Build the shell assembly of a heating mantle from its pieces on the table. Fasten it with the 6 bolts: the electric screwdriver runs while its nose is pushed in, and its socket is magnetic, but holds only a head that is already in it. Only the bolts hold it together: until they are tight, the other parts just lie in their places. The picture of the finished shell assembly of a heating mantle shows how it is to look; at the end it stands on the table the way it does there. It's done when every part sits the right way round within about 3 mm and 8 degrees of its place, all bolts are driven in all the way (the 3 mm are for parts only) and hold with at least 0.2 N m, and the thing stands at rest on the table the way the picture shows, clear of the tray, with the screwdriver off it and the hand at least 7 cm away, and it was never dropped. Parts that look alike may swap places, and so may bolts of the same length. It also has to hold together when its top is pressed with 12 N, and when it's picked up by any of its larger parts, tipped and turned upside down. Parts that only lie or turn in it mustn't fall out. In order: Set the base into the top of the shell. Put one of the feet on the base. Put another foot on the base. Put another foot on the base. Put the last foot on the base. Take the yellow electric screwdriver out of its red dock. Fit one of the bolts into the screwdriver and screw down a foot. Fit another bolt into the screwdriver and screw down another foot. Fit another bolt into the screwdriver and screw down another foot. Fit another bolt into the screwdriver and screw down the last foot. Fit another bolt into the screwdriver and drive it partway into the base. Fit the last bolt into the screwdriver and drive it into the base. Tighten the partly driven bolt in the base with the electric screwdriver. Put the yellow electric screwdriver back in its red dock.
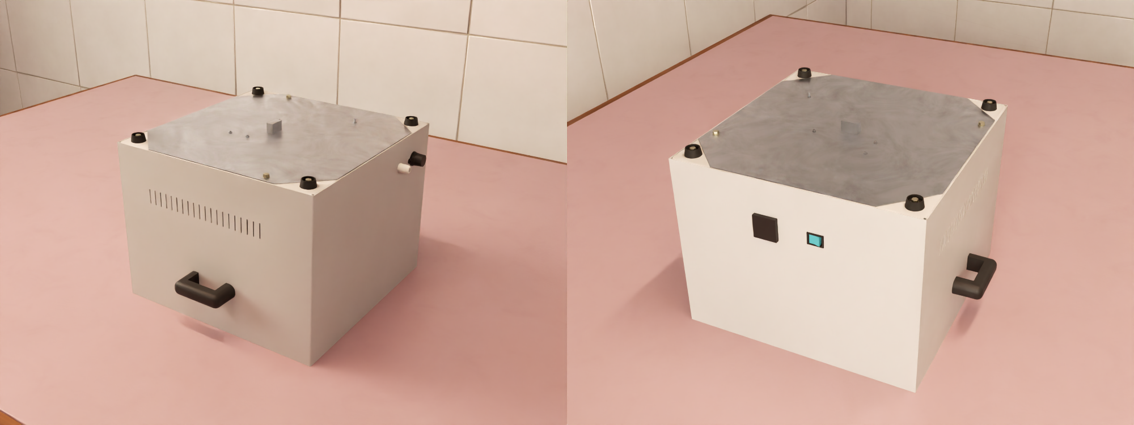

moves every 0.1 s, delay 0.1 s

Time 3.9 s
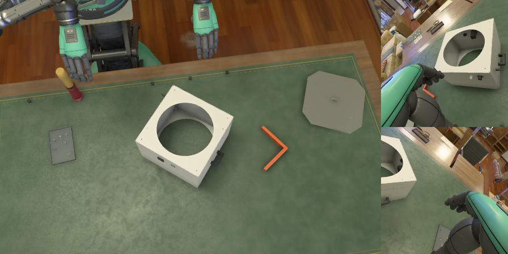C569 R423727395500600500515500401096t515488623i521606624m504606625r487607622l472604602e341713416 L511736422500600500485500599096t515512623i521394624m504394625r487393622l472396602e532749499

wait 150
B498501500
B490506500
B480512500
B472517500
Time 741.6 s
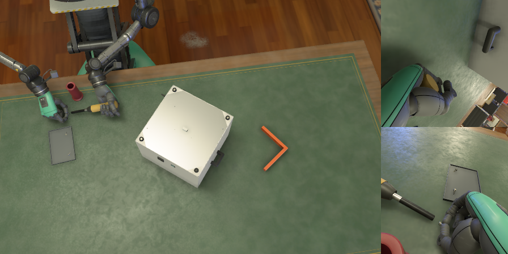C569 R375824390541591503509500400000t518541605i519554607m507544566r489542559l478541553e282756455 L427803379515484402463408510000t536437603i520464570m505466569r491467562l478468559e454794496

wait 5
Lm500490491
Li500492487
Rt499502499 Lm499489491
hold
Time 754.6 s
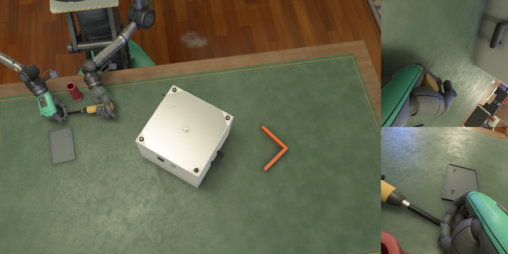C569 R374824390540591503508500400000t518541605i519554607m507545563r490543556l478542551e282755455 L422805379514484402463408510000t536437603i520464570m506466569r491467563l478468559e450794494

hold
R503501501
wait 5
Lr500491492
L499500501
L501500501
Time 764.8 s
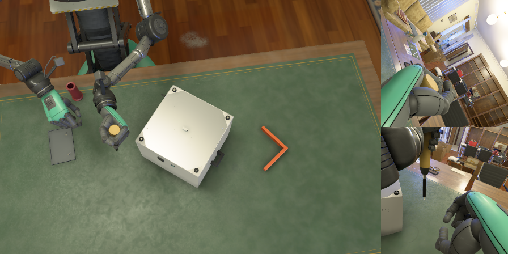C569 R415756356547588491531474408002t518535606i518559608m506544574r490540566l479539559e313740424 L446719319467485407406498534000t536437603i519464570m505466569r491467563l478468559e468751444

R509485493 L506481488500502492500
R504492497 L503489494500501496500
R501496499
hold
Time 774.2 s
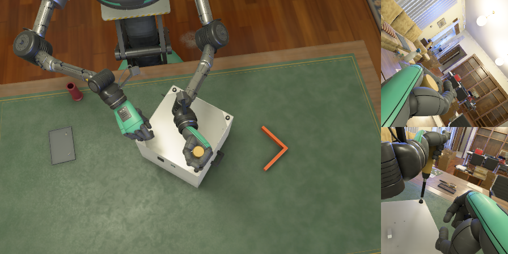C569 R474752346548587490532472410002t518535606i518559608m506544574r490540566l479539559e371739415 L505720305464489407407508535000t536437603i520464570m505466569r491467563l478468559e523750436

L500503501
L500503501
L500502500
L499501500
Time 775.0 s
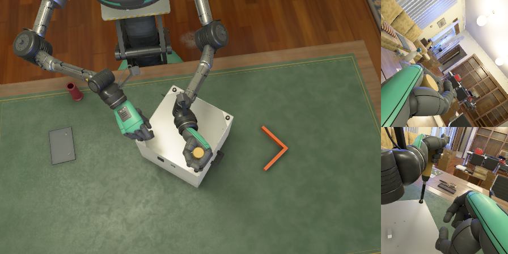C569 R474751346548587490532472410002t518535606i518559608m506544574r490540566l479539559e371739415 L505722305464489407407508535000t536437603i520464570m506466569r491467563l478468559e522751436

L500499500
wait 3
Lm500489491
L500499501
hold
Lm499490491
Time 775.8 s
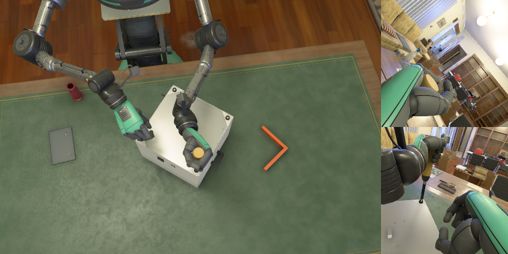C569 R474752346548587490532472410002t518535606i518559608m506544574r490540566l479539559e371739415 L505722305464489407407508535000t536437603i520464570m505466569r491467563l478468559e522751436

hold
hold
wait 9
L500498501
L500497501
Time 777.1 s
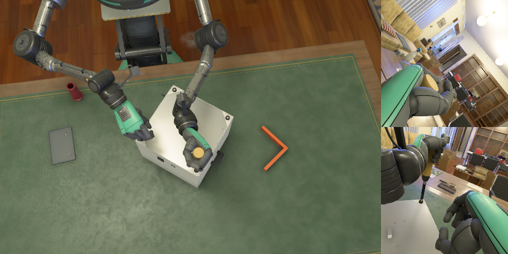C569 R474752346548587490532472410002t518535606i518559608m506544574r490540566l479539559e371739415 L505722305464489407407508535000t536437603i520464570m505466569r491467563l478468559e522751436

L500496501
L500497502
Lm500489491
hold
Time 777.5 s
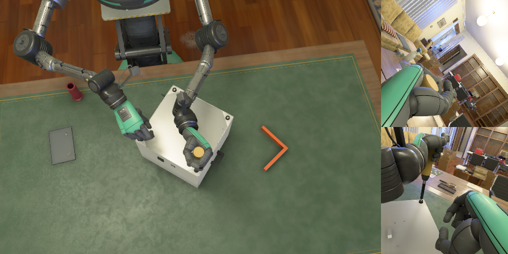C569 R474752346548587490532472410002t518535606i518559608m506544574r490540566l479539559e371739415 L505722306464489407407508535000t536437603i520464570m505466569r491467563l478468559e523751436

hold
L500500501
L500501501
hold
L500500500
L500501500
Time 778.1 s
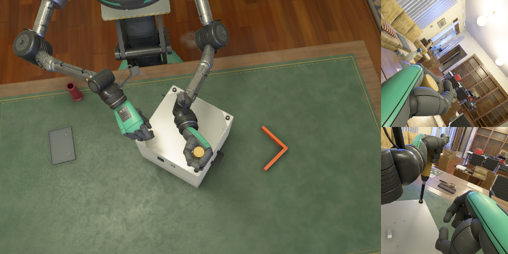C569 R474751346548587490532472410002t518535606i518559608m506544574r490540566l479539559e371739415 L505722306464489407407508535000t536437603i520464570m505466569r491467563l478468559e523751436

L500502500
L500503500
L500499500
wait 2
L500499501
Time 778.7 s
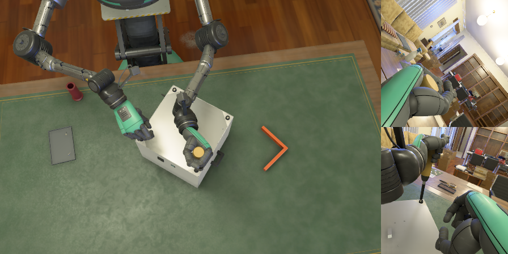C569 R474752346548587490532472410002t518535606i518559608m506544574r490540566l479539559e371739415 L505722306464489407407508535000t536437603i520464570m505466569r491467563l478468559e523751436

Lm501490491
hold
hold
hold
hold
Lm500490491
hold
hold
Lm499490491
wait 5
L499498500
L499497500
L499497500
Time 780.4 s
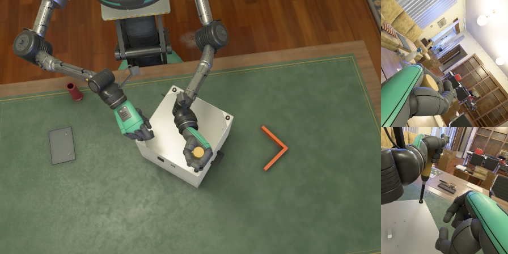C569 R474752346548587490532472410002t518535606i518559608m506544574r490540566l479539559e371739415 L505722306464489407407508535000t536437603i520464570m505466569r491467563l478468559e522751436

L499498500i501492486
hold
L499499501
L499500501
L499501500m500489491
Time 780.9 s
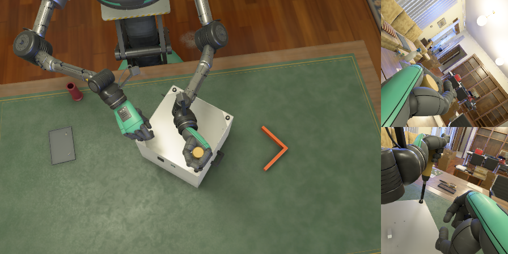C569 R474752346548587490532472410002t518535606i518559608m506544574r490540566l479539559e371739415 L504722306464489407407508535000t536437603i520464570m505466569r491467563l478468559e522751436

hold
L500501500
L501502500
hold
L500499501l500493489
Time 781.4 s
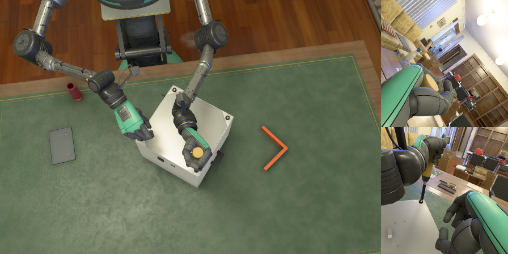C569 R474751346548587490532472410002t518535606i518559608m506544574r490540566l479539559e371739415 L504722306464489407407508535000t536437603i520464570m505466569r491467563l478468559e522751436

hold
hold
hold
Ll500492490
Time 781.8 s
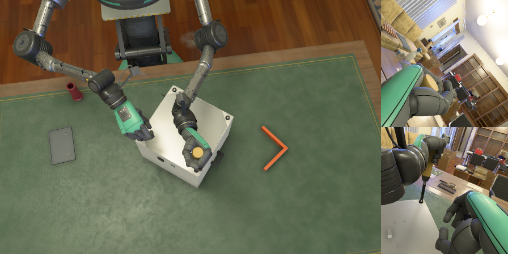C569 R474752346548587490532472410002t518535606i518559608m506544574r490540566l479539559e371739415 L504722306464489407407508535000t536437603i520464570m505466569r491467562l478468559e522751436

hold
hold
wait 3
Ll501492490
hold
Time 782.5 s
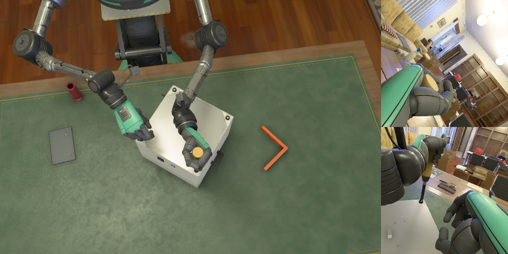C569 R474752346548587490532472410002t518535606i518559608m506544574r490540566l479539559e371739415 L504722306464489407407508535000t536437603i520464570m505466569r491467562l478468559e522751436

Lm501489491
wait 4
Lm500490491l500492491
hold
L500498501
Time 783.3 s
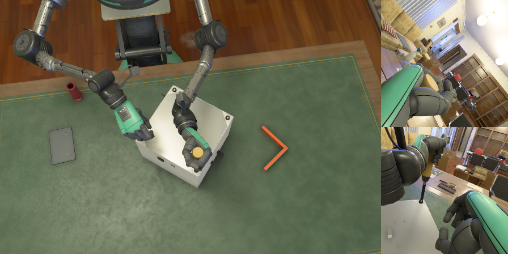C569 R474752346548587490532472410002t518535606i518559608m506544574r490540566l479539559e371739415 L504722306464489407407508535000t536437603i520464570m506466569r491467562l478468559e522751436

L501497501m499489491
hold
Li502492487
hold
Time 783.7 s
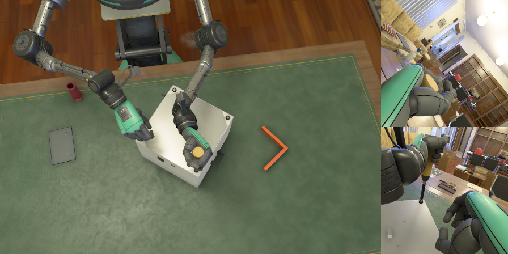C569 R474752346548587490532472410002t518535606i518559608m506544574r490540566l479539559e371739415 L505722306464489407407508535000t536437603i520464570m505466569r491467563l478468559e522751436

L500500501
L500501500
L500501500i501492487
L500501500
hold
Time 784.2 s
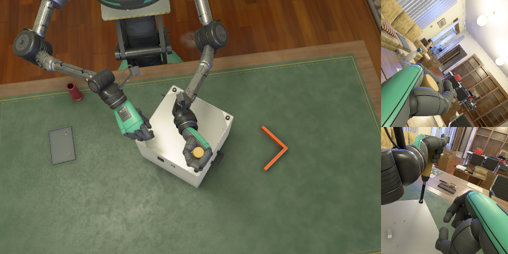C569 R474751346548587490532472410002t518535606i518559608m506544574r490540566l479539559e371739415 L505722306464489407407508535000t536437603i520464570m505466569r491467563l478468559e522751436

L500502500
L500499501
hold
hold
hold
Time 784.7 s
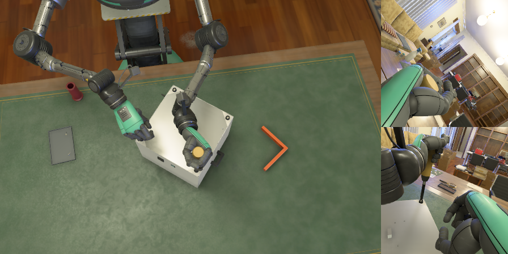C569 R474752346548587490532472410002t518535606i518559608m506544574r490540566l479539559e371739415 L505722306464489407407508535000t536437603i520464570m505466569r491467563l478468559e522751436

hold
Lm500490491
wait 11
L500498500
L500497500
L500497500
L500497500
L500498500
hold
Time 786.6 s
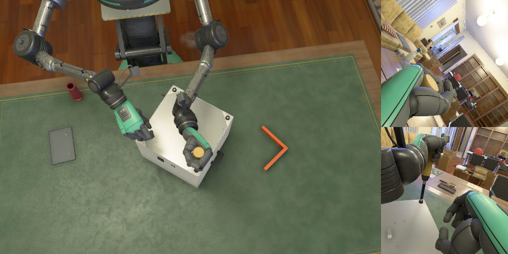C569 R474752346548587490532472410002t518535606i518559608m506544574r490540566l479539559e371739415 L505722306464489407407508535000t536437603i520464570m505466569r491467563l478468559e522751436

hold
L500500500m501490491
L500501500
L500501501
L499501501
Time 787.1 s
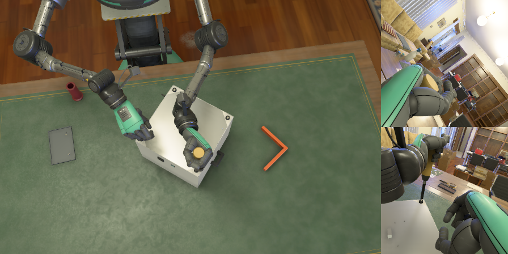C569 R474752346548587490532472410002t518535606i518559608m506544574r490540566l479539559e371739415 L505722305464489407407508535000t536437603i520464570m506466569r491467563l478468559e522751436

L500501501l501492490
L500502500m500490491
L500503500i500492487
L500499500l500492490
Lm499490491
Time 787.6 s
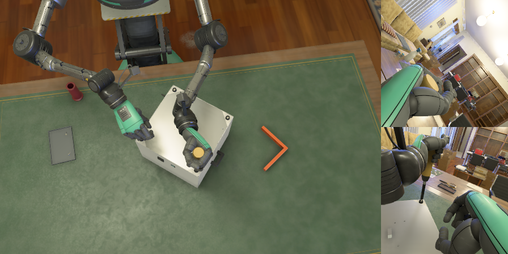C569 R474751346548587490532472410002t518535606i518559608m506544574r490540566l479539559e371739415 L505722306464489407407508535000t536437603i520464570m506466569r491467563l479468559e522751436

hold
hold
hold
Li501492486
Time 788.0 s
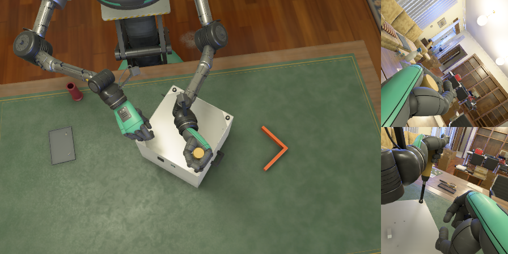C569 R474752346548587490532472410002t518535606i518559608m506544574r490540566l479539559e371739415 L505722305464489407407508535000t536437603i519464570m505466569r491467563l478468559e522751436

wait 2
L499500500
L499501500
L500501500
L500501500
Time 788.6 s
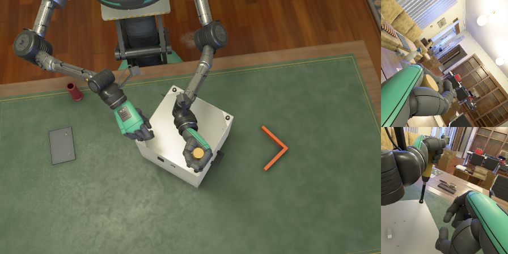C569 R474752346548587490532472410002t518535606i518559608m506544574r490540566l479539559e371739415 L505723305464489407407508535000t536437603i519464570m505466569r491467563l478468559e522751436

L501501500
Li502492487
L500500501
L499501501
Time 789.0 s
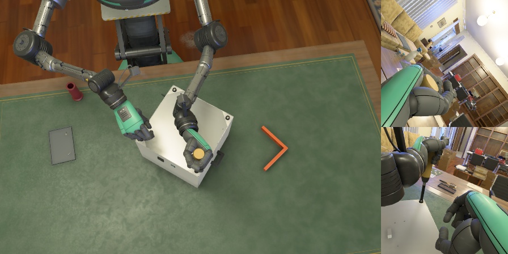C569 R474752346548587490532472410002t518535606i518559608m506544574r490540566l479539559e371739415 L505724305464489407407508535000t536437603i520464570m505466569r491467563l478468559e522751436

hold
L500501500
L500502500m500489491
L500502500
L500499500
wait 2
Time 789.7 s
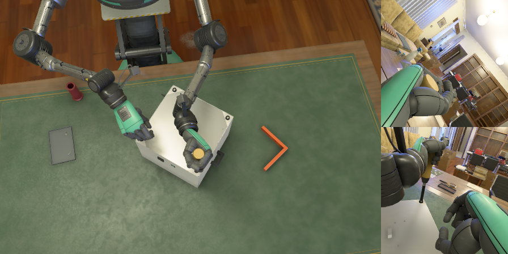C569 R474752346548587490532472410002t518535606i518559608m506544574r490540566l479539559e371739415 L505724305464489407407508535000t536437603i520464570m505466569r491467563l478468559e522751436

Li501492486
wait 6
L499500500
L499501500
L499502500
L500503499
L500504499l500493490
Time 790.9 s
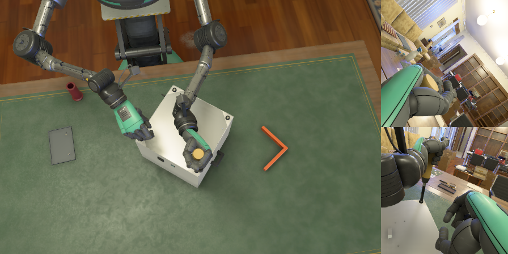C569 R474751346548587490532472410002t518535606i518559608m506544574r490540566l479539559e371739415 L505724305464490407407508535000t536437603i520464570m505466569r491467563l478468559e521751436

L500503499
hold
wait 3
L501503500
L501504500
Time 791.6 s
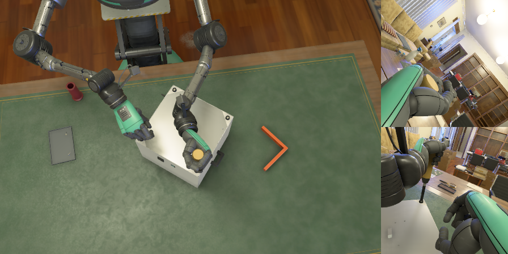C569 R474751346548587490532472410002t518535606i518559608m506544574r490540566l479539559e371739415 L505725305464490407407508536000t536437603i520464570m505466569r491467563l478468559e521751436

L501505499l500492490
hold
hold
hold
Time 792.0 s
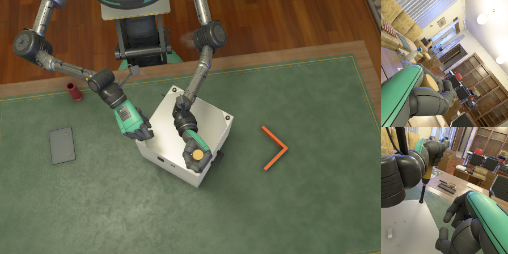C569 R474751346548587490532472410002t518535606i518559608m506544574r490540566l479539559e371739415 L504725305464490407407508536000t536437603i520464570m505466569r491467563l478468559e521751436

hold
hold
hold
hold
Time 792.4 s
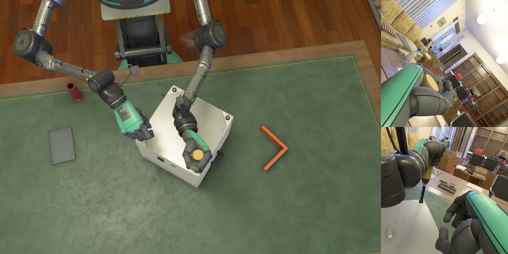C569 R474751346548587490532472410002t518535606i518559608m506544574r490540566l479539559e371739415 L505725305464491407407508536000t536437603i520464570m505466569r491467563l478468559e521751436

Lm501490491l501492490
Li500492487
hold
Lm500490491
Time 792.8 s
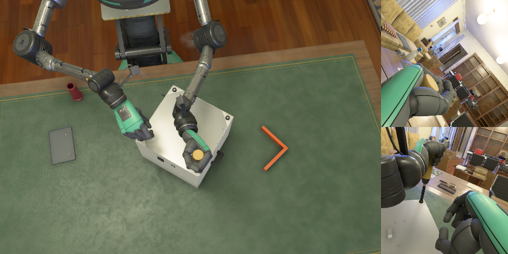C569 R474751346548587490532472410002t518535606i518559608m506544574r490540566l479539559e371739415 L505725305464491407407508536000t536437603i519464570m506466569r491467563l478468559e521751436

Ll500492490
hold
hold
Li501492486
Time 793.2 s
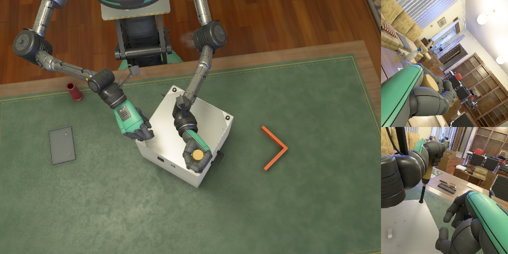C569 R474751346548587490532472410002t518535606i518559608m506544574r490540566l479539559e371739415 L505725305464490407407508536000t536437603i519464570m506466569r491467563l478468559e521751436

L501504500m499490491
hold
hold
L501504499
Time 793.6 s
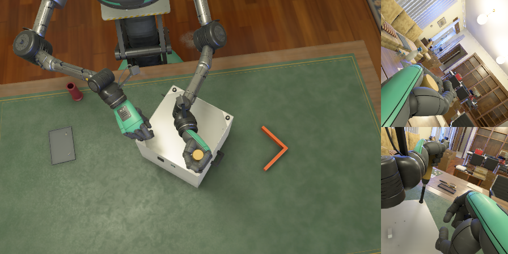C569 R474751346548587490532472410002t518535606i518559608m506544574r490540566l479539559e371739415 L505725305464490407407508536000t536437603i519464570m505466569r491467563l478468559e521751436

hold
hold
L501504500
hold
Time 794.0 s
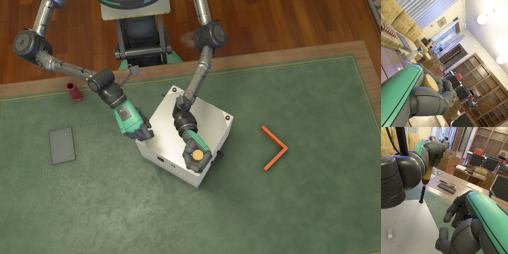C569 R474751346548587490532472410002t518535606i518559608m506544574r490540566l479539559e371739415 L504725305464491407407508536000t536437603i519464570m505466569r491467563l478468559e521751436

hold
L501504499
L501505499
hold
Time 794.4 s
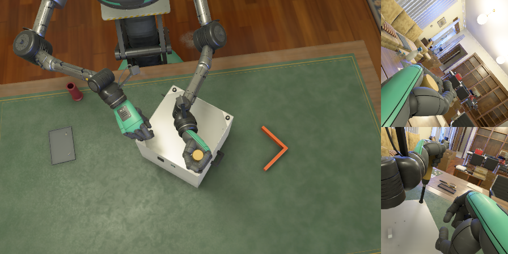C569 R474751346548587490532472410002t518535606i518559608m506544574r490540566l479539559e371739415 L504726305464491407407508536000t536437603i519464570m505466569r491467563l478468559e521751436

L501504500m500490491
Li502492487
hold
hold
